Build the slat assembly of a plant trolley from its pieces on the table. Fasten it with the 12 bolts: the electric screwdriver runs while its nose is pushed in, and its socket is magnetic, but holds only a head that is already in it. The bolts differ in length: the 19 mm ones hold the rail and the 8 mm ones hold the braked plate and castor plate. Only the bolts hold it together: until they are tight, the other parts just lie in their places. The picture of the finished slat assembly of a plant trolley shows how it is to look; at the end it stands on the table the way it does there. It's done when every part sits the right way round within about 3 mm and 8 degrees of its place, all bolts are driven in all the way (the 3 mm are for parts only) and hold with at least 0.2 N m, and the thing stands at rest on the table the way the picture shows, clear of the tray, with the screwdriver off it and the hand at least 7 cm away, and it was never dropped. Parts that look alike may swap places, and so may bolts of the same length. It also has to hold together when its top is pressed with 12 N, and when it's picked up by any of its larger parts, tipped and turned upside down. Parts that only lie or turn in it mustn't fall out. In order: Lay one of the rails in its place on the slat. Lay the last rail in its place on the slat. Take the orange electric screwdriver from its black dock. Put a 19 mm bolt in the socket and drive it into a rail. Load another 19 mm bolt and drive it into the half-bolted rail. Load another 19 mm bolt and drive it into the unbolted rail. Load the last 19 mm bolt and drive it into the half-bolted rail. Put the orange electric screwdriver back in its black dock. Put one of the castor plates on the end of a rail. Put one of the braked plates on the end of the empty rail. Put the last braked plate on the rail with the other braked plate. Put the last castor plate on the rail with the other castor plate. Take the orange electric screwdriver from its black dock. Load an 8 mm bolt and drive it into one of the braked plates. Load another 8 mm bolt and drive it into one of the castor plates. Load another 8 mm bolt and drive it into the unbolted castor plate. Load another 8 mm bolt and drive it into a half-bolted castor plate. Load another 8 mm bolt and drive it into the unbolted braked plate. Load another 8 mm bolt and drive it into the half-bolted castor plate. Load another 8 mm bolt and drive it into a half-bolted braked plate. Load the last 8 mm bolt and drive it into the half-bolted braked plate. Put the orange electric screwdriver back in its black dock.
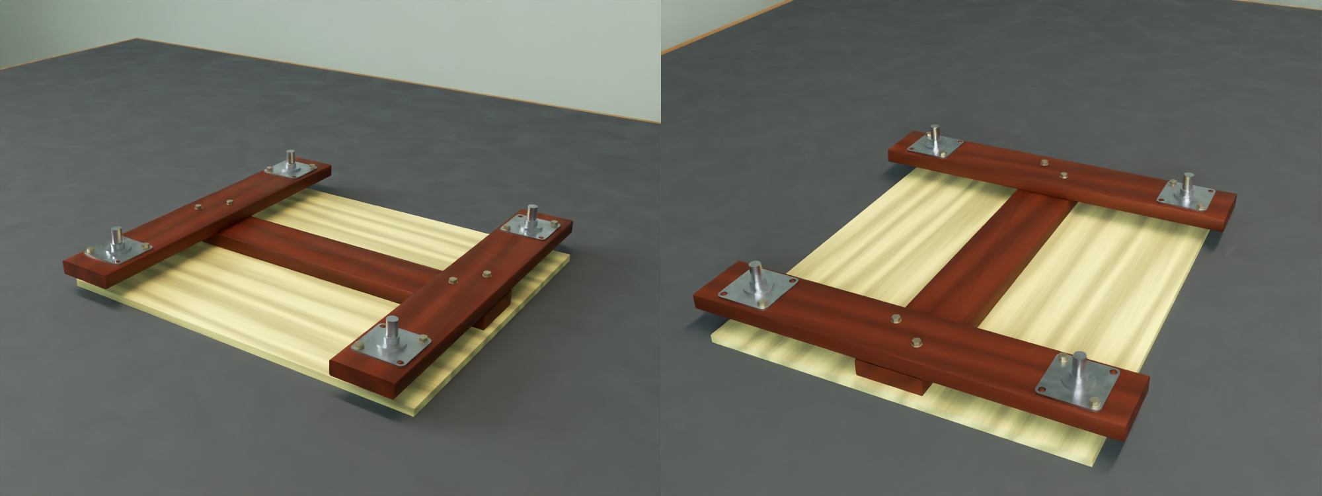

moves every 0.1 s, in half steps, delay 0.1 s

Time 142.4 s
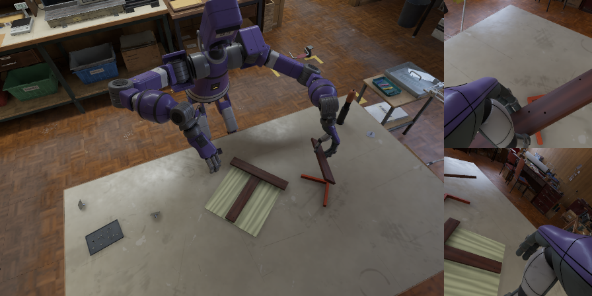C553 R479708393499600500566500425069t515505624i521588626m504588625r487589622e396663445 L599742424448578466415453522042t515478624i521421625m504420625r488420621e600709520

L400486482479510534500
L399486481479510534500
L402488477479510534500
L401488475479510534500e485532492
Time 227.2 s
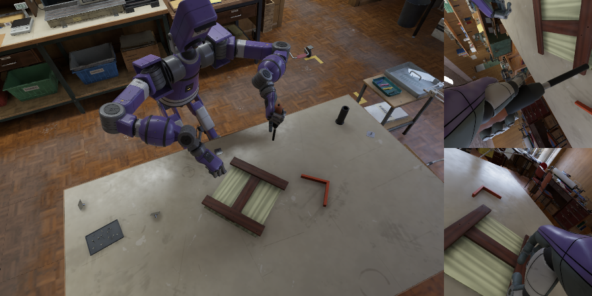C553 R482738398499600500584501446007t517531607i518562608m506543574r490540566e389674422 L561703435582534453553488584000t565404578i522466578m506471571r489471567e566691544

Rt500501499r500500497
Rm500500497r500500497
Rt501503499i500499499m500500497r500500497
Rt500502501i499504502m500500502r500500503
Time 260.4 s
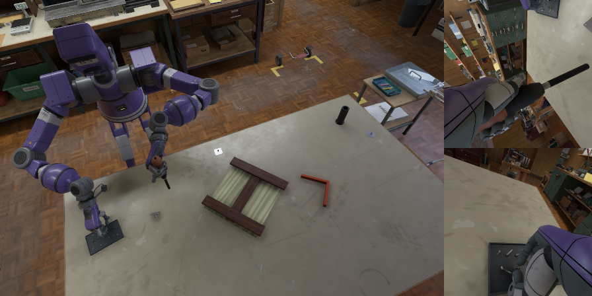C553 R362776354522598501503501400002t518534606i518559607m507544574r490540566e281721410 L443703372566534433574488566000t565404578i522466577m506471570r489471567e477691475

R512516501t501505499i501496499m500500497r500500497
R504516500m500500497r500500497
R500512500t499496503i499504503m499500503r500500502
R500508500m499500505r500500504
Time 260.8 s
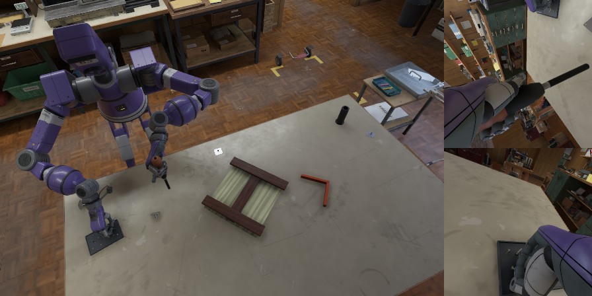C553 R365780354521598501504500400000t519541604i520554605m507544569r490541562e285722409 L443703372566534433574488566000t565404578i522466577m506471570r489471567e477691475

Rm500500502
R500502500m500500502r500500502
hold
hold
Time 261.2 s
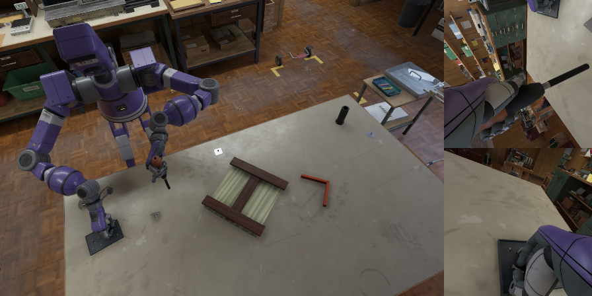C553 R365781354521598501504500400000t518536607i518558608m506543573r490540566e285723410 L443703372565534433574488566000t565404578i522466577m506471570r489471567e477691475

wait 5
R500502500
hold
hold
hold
hold
R501502502t500499500
R503504501
R503502501
R503502501
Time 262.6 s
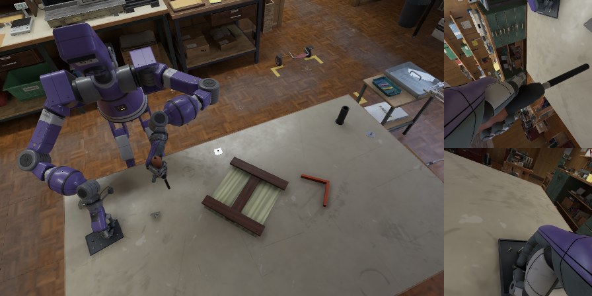C553 R365781354521598501504500400000t517536606i518558608m506543574r490540566e285723410 L443703372566534433574488566000t565404578i522466577m506471570r489471567e477691475

R503502501t500499501
Rt500500501i500499501
Rt500504501i500495501
hold
R500502500i501495500
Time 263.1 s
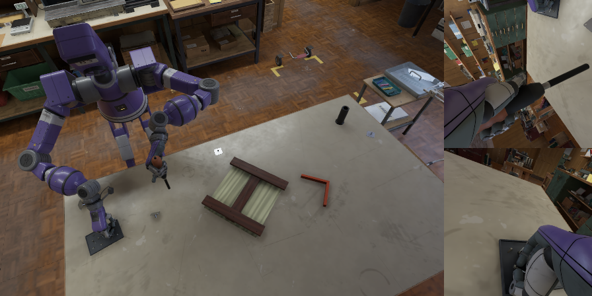C553 R365781354521598501504500400000t517537606i518557608m506543574r490540566e285723410 L443703372566534433574488566000t565404578i522466577m506471570r489471567e477691475

Rt500503500i501496499
Rt500501500
Rt500501499
R500502500t500502498i500497498m500500497r500500497
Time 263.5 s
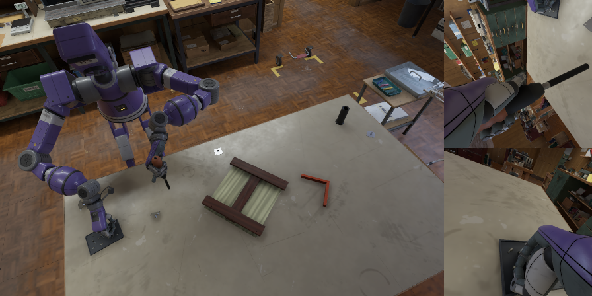C553 R365781354521598501504500400000t518540607i519553608m506543574r490540566e285723410 L443703372566534433574488566000t565404578i522466577m506471570r489471567e477691475

hold
Rt501503498i501496498m500500497r500500497e519582553
Rm500500497r500500497
Rt501504498m500500497
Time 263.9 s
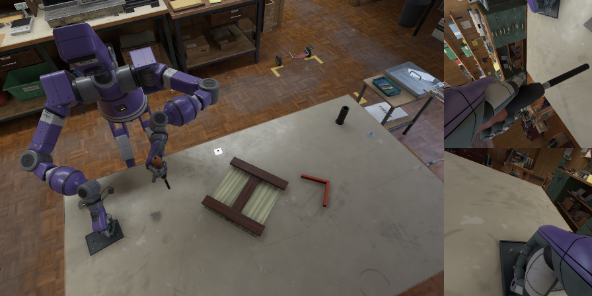C553 R366781354522598501505499400000t517540606i519552608m506543571r490540563e287728412 L443703372565534433574488566000t565404578i522466577m506471570r489471567e477690475

R497502499500500500500i500497498m500500497r500500497
R500498500m500500497r500501497
R500494500m500500497
R500488500r500501498
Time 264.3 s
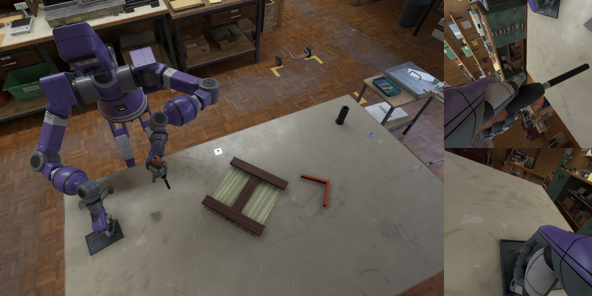C553 R365781354522598501505500400000t518540606i520552608m506543568r490540560e288733416 L443703372566534433574488566000t565404578i522466577m506471570r489471567e477690475

R500484500m500501498r500501499
R500478500r500501499
R500474500
R500476500
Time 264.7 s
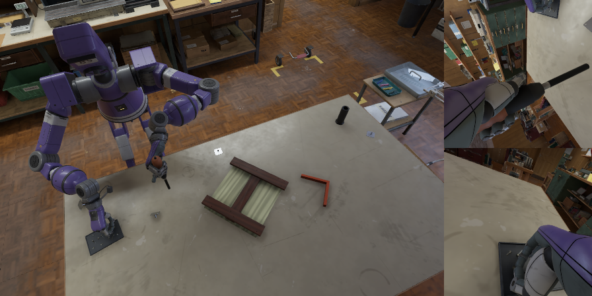C553 R365778354522598501504500400000t518540606i519552608m506544565r490542558e287732416 L443703372566534433574488566000t565404578i522466577m506471570r489471567e477690475

R499482498
R500490500
Rt500503499
hold
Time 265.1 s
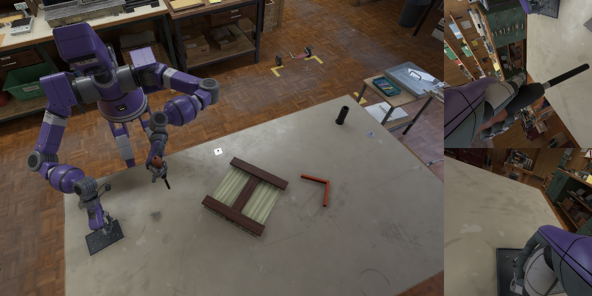C553 R365774354522598501504500400000t518540606i519552608m506544565r490542557e287731415 L443703372566534433574488566000t565404578i522466577m506471570r489471567e477690475

hold
hold
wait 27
R500496500
R500488500 L500498500500500504500
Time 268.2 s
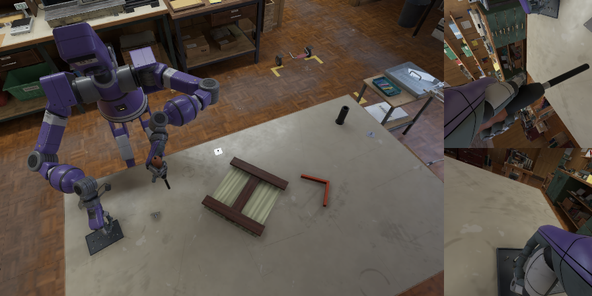C553 R365774354522598501505500400000t518540606i519552608m506544565r490542557e287731415 L443703372566534433574488566000t565404578i522466577m506471570r489471567e477690475

R502476499 L500498500499500507500
R508460503501498497500 L502500499499502507500
R515444508502494495500 L502500499500502509500
R532430517505488488500 L504500500499502512500
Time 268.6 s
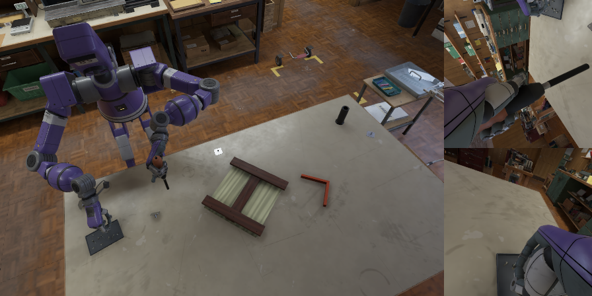C553 R367767354523597502506501400000t518540606i519552608m506544565r490542557e287730414 L443703371564536432575492566000t565404578i522466577m506471570r489471567e478691476

R546424523508484485500e511478478 L504498498498504517500
R559422526511482483500 L505500497497504520500r500498494
R563428530512480480500 L507500496498504522500i500501495
R570450533514478479500 L507500496497504524500
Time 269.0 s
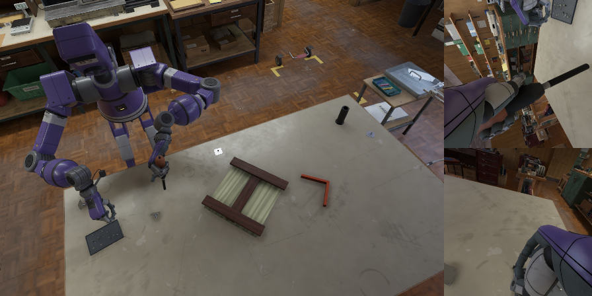C553 R376753359532594509516504401000t518540606i519552608m506544565r490542557e289726409 L444703371558542430577501564000t565404578i522466577m506471570r489471567e478692478

R574470538517478477500 L505502497498504526500m499498493
R569488536519480476500 L508500498497504524500i500501494r499498494
R560496532521482475500 L510500497497504524500
R547500525525488474500t501503499 L507502496497506524500m499498493
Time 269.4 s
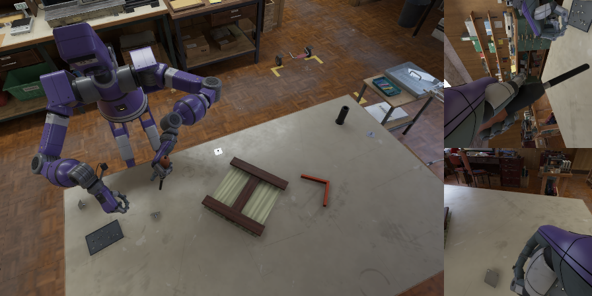C553 R393745368545585528534513407000t518540606i519552608m506544565r490542557e297727407 L445704370547550427577517561000t565404578i522467577m506472570r489471567e480693481

R536500517526492473500 L507500496497506524500r499498494
R529498512527496474500 L505500497496504522500
R527496508527498474500e512512505 L504502498497504520500m500498492
R525500509528498476500 L503504496498502517500r500498494
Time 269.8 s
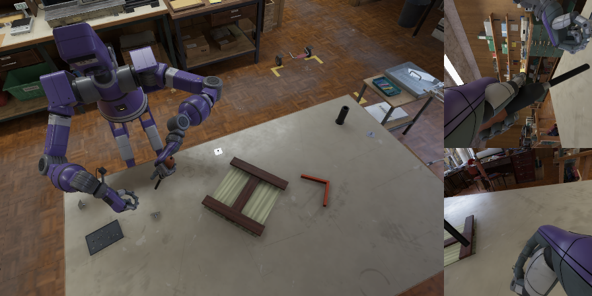C553 R401744372557568546543523413000t518540606i519552608m506544565r490542557e301731409 L446705369535555424575532558000t565404578i522467577m506472570r489472566e480695484

R524500512528498476500 L501506497499502514500
R524498512526498477500 L496510497499502514500r500498494
R523498510525498478500 L494512497499502512500r499498493
R521500509521498480500 L487518498499502507500
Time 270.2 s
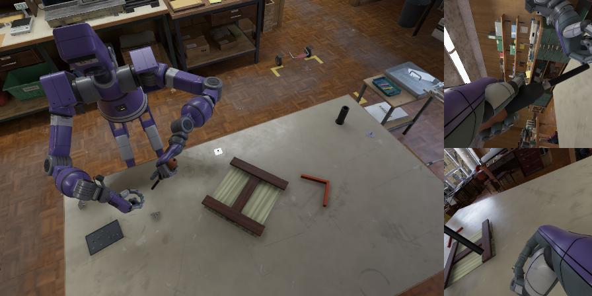C553 R407743375566546559549532419000t518540606i519552608m506544565r490542557e305734411 L446707368528557423572541556000t565404578i522467576m506472569r490472566e480697486

R518500509518498484500 L486518499500502504500
R514500506516498487500 L487518500
R512498505511500490500 L489512501
R506500503508500494500 L491510500
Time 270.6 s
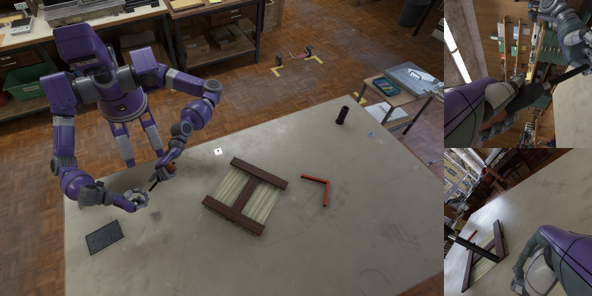C553 R411742377570530565554537425000t518540606i519552608m506544565r490542557e309737413 L443711368526558422571543555000t565404578i522467576m506472569r489472565e480700485

R504500503504500495500 L494504501
hold
L498500501
hold
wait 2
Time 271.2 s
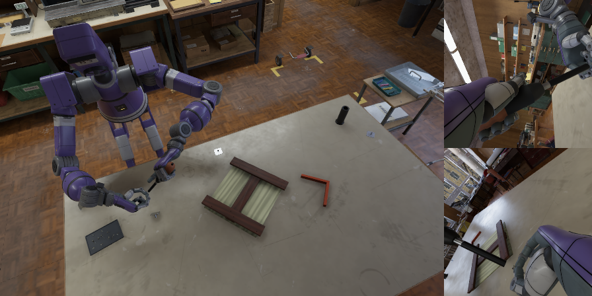C553 R412742377571527566555537425000t518540606i519552608m506544565r490542557e310739414 L442712368526558422571543555000t565404578i522467576m506472569r489472565e479701485

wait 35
Rt500503499
hold
hold
Ri501496498
hold
Rt500503498
hold
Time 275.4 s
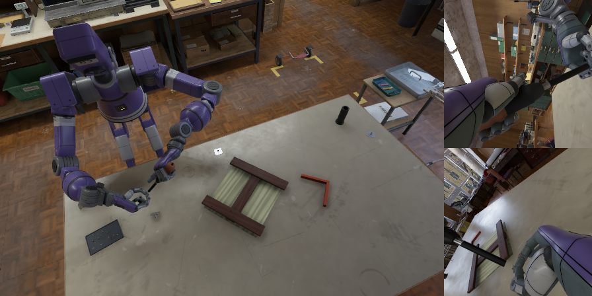C553 R412742377571527566555537425000t518540606i519552608m506544565r490542557e310739414 L442712368526558422571543555000t565404578i522467576m506472569r489472565e479701485

hold
hold
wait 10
R501496502
R504492503
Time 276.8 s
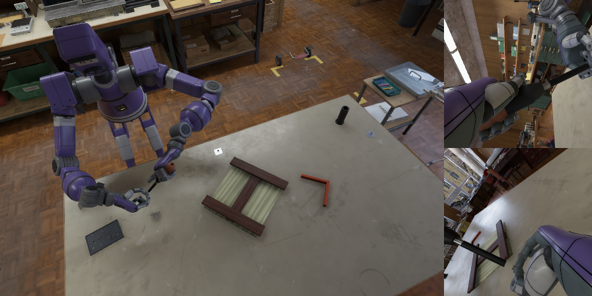C553 R412742377571527566555537425000t518540606i520552608m506544565r490542557e310739414 L442712368526558422571543555000t565404578i522467576m506472569r489472565e479701485

R505490502
R504490500
R504492500
R503494501
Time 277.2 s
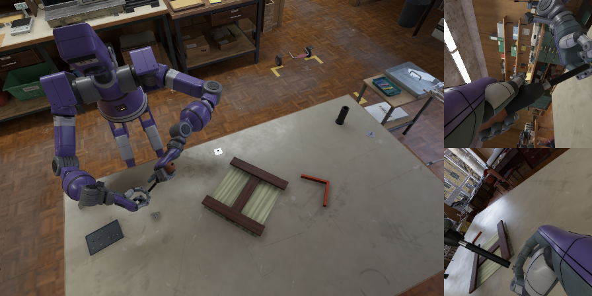C553 R412741377571527566555537425000t518540606i520552608m506544565r490542557e310738413 L442712368526558422571543555000t565404578i522467576m506472569r489472565e479701485

R503496501
R502496499
R502496499
hold
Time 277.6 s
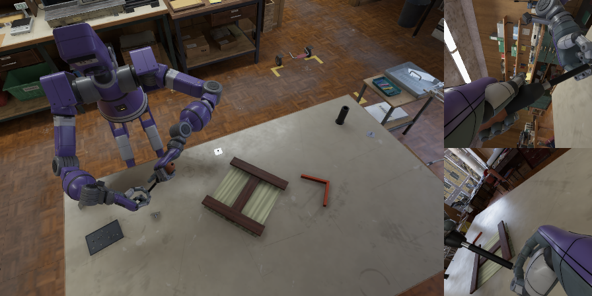C553 R413740377571527566555537425000t518540606i520552608m506544565r490542557e311738413 L442712368526558422571543555000t565404578i522467576m506472569r489472565e479701485

R502498499
hold
hold
hold
